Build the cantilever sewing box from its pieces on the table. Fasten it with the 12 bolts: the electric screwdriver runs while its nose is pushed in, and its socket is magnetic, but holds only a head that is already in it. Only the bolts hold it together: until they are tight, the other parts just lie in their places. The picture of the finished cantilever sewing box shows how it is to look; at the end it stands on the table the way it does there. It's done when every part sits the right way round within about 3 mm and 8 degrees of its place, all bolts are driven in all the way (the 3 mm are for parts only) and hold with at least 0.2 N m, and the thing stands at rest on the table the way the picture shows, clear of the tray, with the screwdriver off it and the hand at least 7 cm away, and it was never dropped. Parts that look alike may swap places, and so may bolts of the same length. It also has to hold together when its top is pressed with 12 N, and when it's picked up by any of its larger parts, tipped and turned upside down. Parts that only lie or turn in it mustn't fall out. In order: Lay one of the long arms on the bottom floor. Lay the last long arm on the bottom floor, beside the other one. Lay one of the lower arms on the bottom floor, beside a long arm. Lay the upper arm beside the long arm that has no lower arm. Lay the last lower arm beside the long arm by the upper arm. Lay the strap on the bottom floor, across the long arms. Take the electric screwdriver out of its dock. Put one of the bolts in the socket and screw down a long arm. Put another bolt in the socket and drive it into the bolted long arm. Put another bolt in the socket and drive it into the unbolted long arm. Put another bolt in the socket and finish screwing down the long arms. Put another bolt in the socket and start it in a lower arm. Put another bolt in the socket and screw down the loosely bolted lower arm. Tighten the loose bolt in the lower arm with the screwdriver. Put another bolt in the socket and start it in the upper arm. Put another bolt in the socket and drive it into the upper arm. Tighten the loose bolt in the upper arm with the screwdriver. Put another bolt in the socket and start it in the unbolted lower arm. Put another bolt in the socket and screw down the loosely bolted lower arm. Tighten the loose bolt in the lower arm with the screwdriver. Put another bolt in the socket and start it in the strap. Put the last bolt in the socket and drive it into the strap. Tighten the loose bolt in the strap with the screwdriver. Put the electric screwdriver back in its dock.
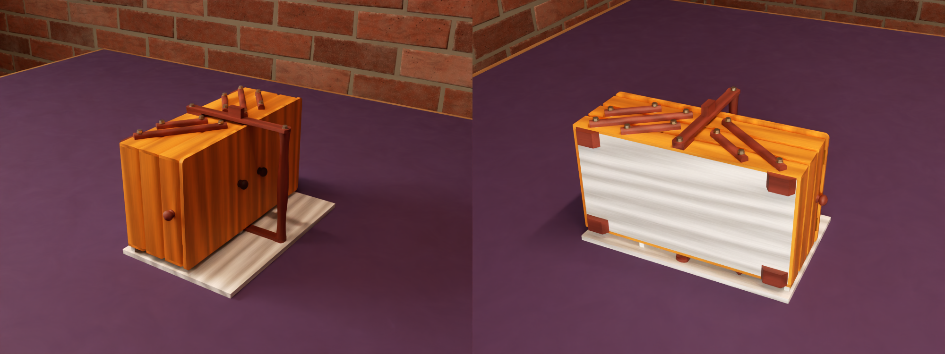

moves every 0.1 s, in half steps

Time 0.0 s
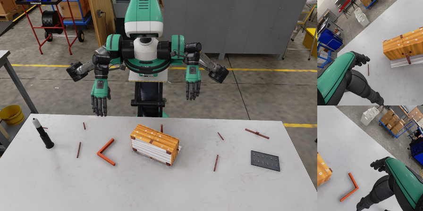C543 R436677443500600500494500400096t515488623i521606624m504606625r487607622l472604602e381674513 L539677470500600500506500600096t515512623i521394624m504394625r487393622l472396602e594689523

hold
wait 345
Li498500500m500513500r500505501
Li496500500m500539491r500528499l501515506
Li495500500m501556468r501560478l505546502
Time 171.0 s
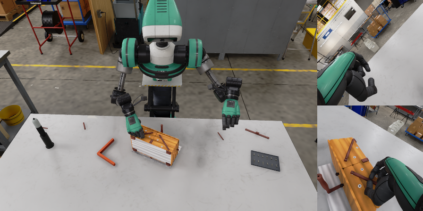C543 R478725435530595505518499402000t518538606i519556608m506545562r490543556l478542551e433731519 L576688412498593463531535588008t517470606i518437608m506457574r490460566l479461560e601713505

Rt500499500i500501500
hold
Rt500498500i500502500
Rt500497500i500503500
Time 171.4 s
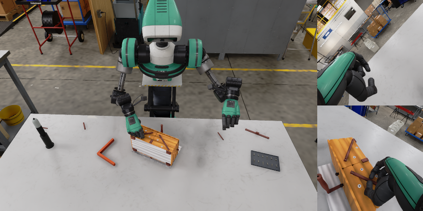C543 R478725435530595505518499402000t518537606i519557608m506545562r490543556l478542551e433731519 L576688412498593463531535588008t517470606i518437608m506457574r490460566l479461560e601713505

Rm500499503r500498502l500499502
Rt499498500i499502500m500499506r500497504l501498503
Rr500498507l501498506
R500498500m500500506l500500504
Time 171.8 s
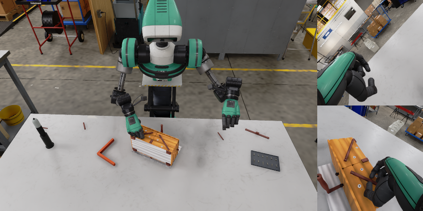C543 R478725435530595505518499402003t518534606i518560608m506544568r490540560l479540554e433731519 L576688412498593463531535588008t517470606i518437608m506457574r490460566l479461560e601713505

R500496500m500500503r500499503l500500503
R500492500m500500502r500500502l500500502
R501488502m500500502r500500502
R501488502r500500502
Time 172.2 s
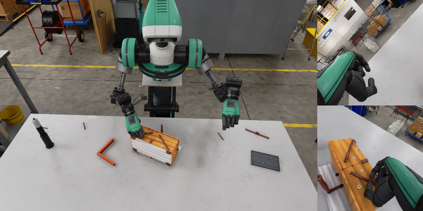C543 R478724435530595505518499402003t518534606i518560608m507544571r490540564l479540558e433730518 L576688412498593463531535588008t517470606i518437608m506457574r490460566l479461560e601713505

Rm500500502r500500502l500500501
R500498500m500500502l500499501
hold
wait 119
R500492500 L500492500
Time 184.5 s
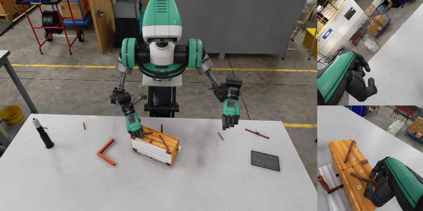C543 R478723435530595505518499402003t518534606i518560608m507543574r490540566l478539559e433730518 L576688412498593463531535588008t517470606i518437608m506457574r490460566l479461560e601713505

R500480500 L500480500i499499500
R497466499 L501480506502504499500
R490458499498500501500t500499500i500501500 L505492516504510500500t500501500i500499500
R469454496493500504500 L510522527508518502500t500502500i500498500
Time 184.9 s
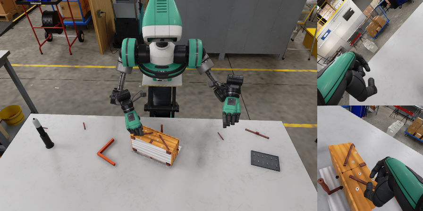C543 R477717435530595505518499402004t518534606i518561608m507543574r490540566l478539559e433728515 L576685414497594465534534588009t517470606i518436608m506457574r490460566l479461560e602711504

R444454490487500510500 L514554541513526502500t500501500i500499500
R425456485484502512500t500498500i500501500 L514576550516532499500t500503501i500497500
R415456484482502513500t500499500 L515582552516534499500t500501501i500499500
R413456485481502514500t500498500i500502500 L516582549517536501500t500503500i500497500
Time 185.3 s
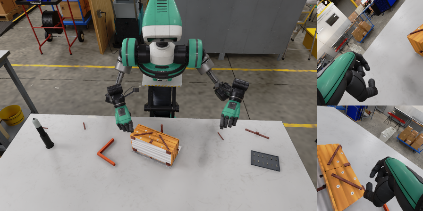C543 R463708431523597494518490402006t517532606i518562608m507543574r490540566l478539559e426724513 L579699423491596475552526582013t517472607i518433608m506457574r490460566l479461560e605716513

R414454483482502516500i500501500 L516582549517536501500t500501500i499500500
R416456481482502516500i500501500 L517582551518534498500t499503500i499498500
R414456483481502514500 L515582552517534497500t500502500e504518533
R412456484481502514500 L514580550517534497500
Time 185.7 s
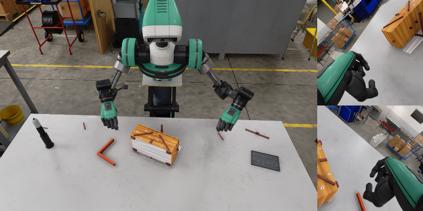C543 R444699427512597481518479404008t517531606i518563608m507543574r490540566l478539559e418719514 L582716434487599490571517569016t517475607i517431608m506457574r490460566l479461560e607721521

R412458484481502514500 L514580550516534495500
R418460482482502513500 L514580550516534495500
R425462485482502513500 L514582550516534492500
R440470490486502511500 L513580548516534492500
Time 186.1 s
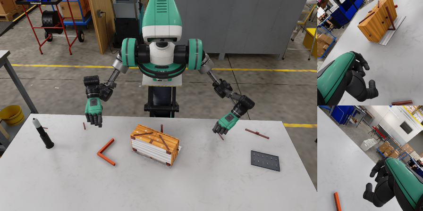C543 R427690423502595468520468407008t517531606i518563608m507543574r490540566l478539559e411715515 L585733445490599503586507550017t517475606i517431608m506457574r490460566l479461560e608723528

R458480493491502508500 L512576547515532493500e523488526
R478488495495502503500 L510566539511526495500
R492494498 L509554525508516498500
L504542514503508498500
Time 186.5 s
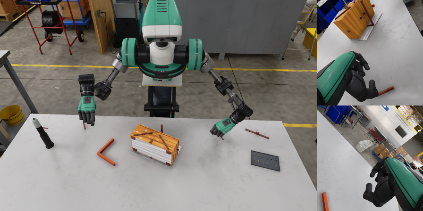C543 R421687422499593464520464409008t517531606i518563608m507543574r490540566l478539559e409714516 L587746453495599512594501535017t517475606i517431608m506457574r490460566l479461560e611721532

L500532504
L500520500
hold
hold
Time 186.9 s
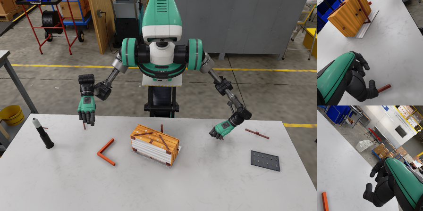C543 R421688422499593464520464409008t517531606i518563608m507543574r490540566l478539559e409714516 L587752454496599514595500533017t517475606i517431608m506457574r490460566l479461560e610722533

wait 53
L498500501
L498508501
L497518499503500501500
L497528499
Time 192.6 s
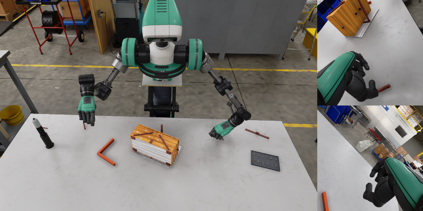C543 R421688422499593464520464409008t517531606i518563608m507543574r490540566l478539559e409714516 L587754454496599514594500533017t517475606i517431608m506457574r490460566l479461560e610723533

L500530500500500500500
L499526503
L499518503
L500510500
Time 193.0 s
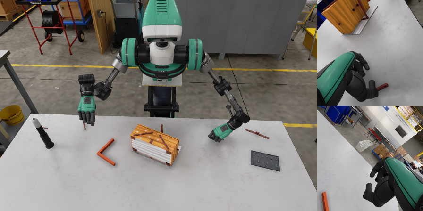C543 R421688422499593464520465409008t517531606i518563608m507543574r490540566l478539559e409714516 L587759454496599514595500533017t517475606i517431608m506457574r490460566l479461560e609724534

hold
hold
hold
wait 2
L500502500
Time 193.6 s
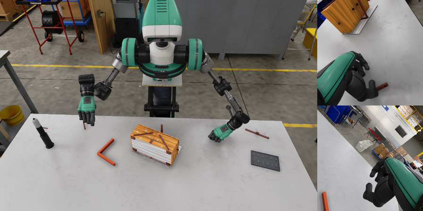C543 R421688422499593464520464409008t517531606i518563608m507543574r490540566l478539559e409714516 L587760454496599514594500533017t517475606i517431608m506457574r490460566l479461560e609724534

L500506500498500501500
L500508500
L500506500
L501504502
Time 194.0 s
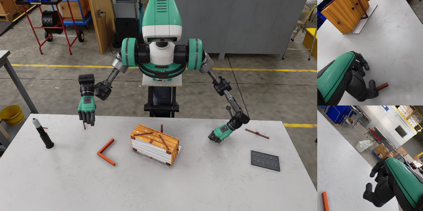C543 R421688422499593464520464409008t517531606i518563608m507543574r490540566l478539559e409714516 L587761454495599513594500533017t518475606i517431608m506457574r490460566l479461560e609724534

L504502502t499500500
L507502503
L507502503
L508502505
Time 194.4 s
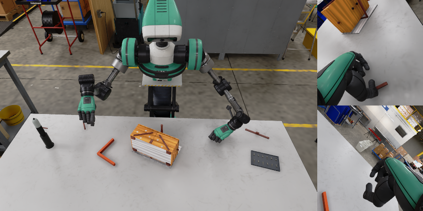C543 R421688422499593464520464409008t517531606i518563608m507543574r490540566l478539559e409714516 L588760454495599513594500533016t517474606i517431608m506457574r490460566l479461560e609724534

L509502504
L509502504t499502501
L509504504
L507504503t499502501
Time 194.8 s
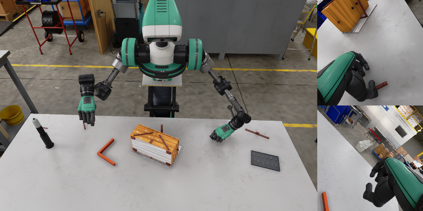C543 R421688422499593464520464409008t517531606i518563608m507543574r490540566l478539559e409714516 L590761455495599513594500533017t517476606i517431608m506457574r490460566l479461560e610724535

hold
Lt500501501
hold
hold
Le514490503
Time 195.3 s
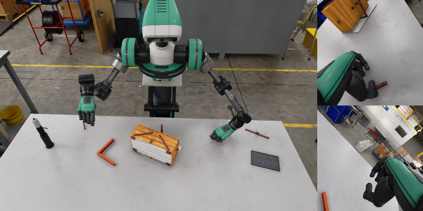C543 R421688422499593464520464409008t517531606i518563608m507543574r490540566l478539559e409714516 L590761455495599514594500533017t517476607i517431608m506457574r490460566l479461560e610723535

Lt500501500
L501492502
L500482500
L500476500
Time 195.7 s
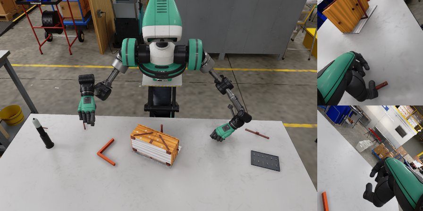C543 R421688422499593464520464409008t517531606i518563608m507543574r490540566l478539559e409714516 L590759455495599514595500533018t517476607i517431608m506457574r490460566l479461560e612722535

L500476500t500499500
L500484500
L500492500
hold
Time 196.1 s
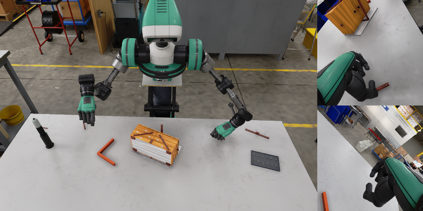C543 R421688422499593464520464409008t517531606i518563608m507543574r490540566l478539559e409714516 L590756455495599514594500533017t517475607i517431608m506457574r490460566l479461560e612721535

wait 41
Lt500499500i500502500
L507502503t500498499i500502499
L516506507503500501500t501495498i501506498m500500498r500500498l500499498
L527510509506500501500t501488496i502511495m500500497r500500497l501500497
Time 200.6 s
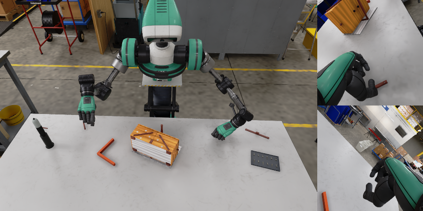C543 R421688422499593464520464409008t517531606i518563608m507543574r490540566l478539559e409714516 L592757456495599515595500533011t517472605i518435607m506457573r490460565l479461558e613721535

L532514511508500502500t502485494i503514493m500500497r500500497l501500497
L530514507508500502500t502484493i503514493m500500497r500500497l501500497
L523512507506500501500t502489496i502510497m500500497r500500497
L514512503503498501500t499510505i498491506m500500502r500500502l500500502
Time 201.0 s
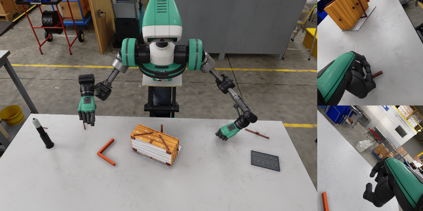C543 R421688422499593464520465409008t517531606i518563608m507543574r490540566l478539559e409714516 L597760458493598519594500533000t519459602i521447602m506457569r490460561l479461555e614720535

L507512503t499510505i498490506m500500505r500501503
L501512502l500501503
L500512500i498497502r500500502l500500502
L500508500
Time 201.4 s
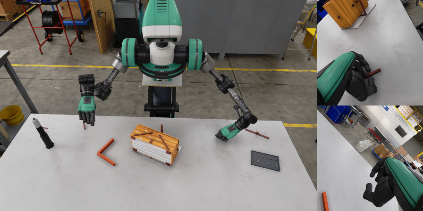C543 R421688422499593464520464409008t517531606i518563608m507543574r490540566l478539559e409714516 L598762458493598519594500534006t518468606i518437608m506457574r490460565l479461559e613720535

Li499500500
hold
Lt499501500r500500501
Lt499501501i500499501
hold
Lt499498501i500502501
Lt500499500i500502500m500500499r500500499
Lt500496498i501504498m500500497r500500497l500500498
Lt500495498i500504498
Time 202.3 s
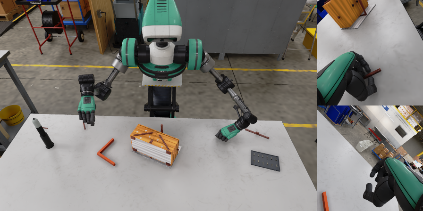C543 R421688422499593464520464409008t517531606i518563608m507543574r490540566l478539559e409714516 L598762458493598519594500534004t518467606i518439607m506457573r490460565l479461559e613720535

Li500503499m500500497r500500497l501500497
Li500502500m500500497r500500497
Li500502500m500500497r500500497l501499497
Lt500499500m500500497r500500497
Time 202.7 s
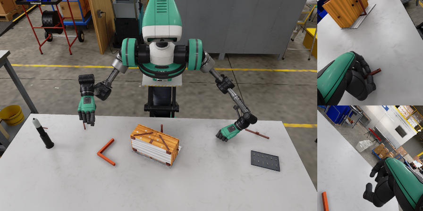C543 R421688422499593464520464409008t517531606i518563608m507543574r490540566l478539559e409714516 L598762458493598519594500534000t518463604i519443606m506457569r490460561l480461555e613720535

Lt500498500i500502500m500500497r500500497l500500498
Li500502500m500500497r500499497l500500498
Li500503500m500500497l500500498
Lt500497499
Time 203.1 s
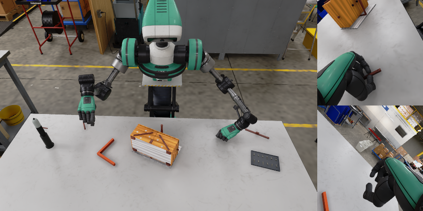C543 R421688422499593464520464409008t517531606i518563608m507543574r490540566l478539559e409714516 L598762458493598519594500534000t518462605i519443606m506457566r491460558l479460553e613720535

Lm500499498r499499499l500499499
Lr499499499
Lm500499499
Li501503499m500499499r500499499l500499499
hold
Lr500499499
Lr500499499
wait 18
Lt501497499
hold
hold
hold
hold
hold
hold
hold
hold
hold
hold
hold
hold
hold
hold
L499494503
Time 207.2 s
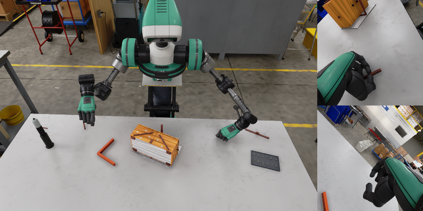C543 R421688422499593464520464409008t517531606i518563608m507543574r490540566l478539559e409714516 L598762458493598519594500534000t518462605i519443607m506455563r490457556l478458551e613720535

L499480503
L499460498t500496499
L495442496i500504498
L493422497502500499500
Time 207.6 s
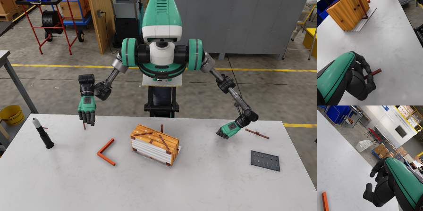C543 R421688422499593464520464409008t517531606i518563608m507543574r490540566l478539559e409714516 L597755458493598519594500534000t518462606i519443607m506455563r490457556l478458551e615719534

L491406496502498499500e529460489
L487398494502498499500e542440488
L485398495503498498500e537440484
L485398495e531440481
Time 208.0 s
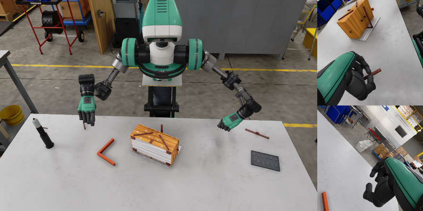C543 R421688422499593464520464409008t517531606i518563608m507543574r490540566l478539559e409714516 L595735457495598521594498535000t518462606i519443607m506455563r490457556l478458551e621709532

L485396495502498499500e525444480
L475402490502496499500e519444474
L457412484502496499500
L435434474502496499500
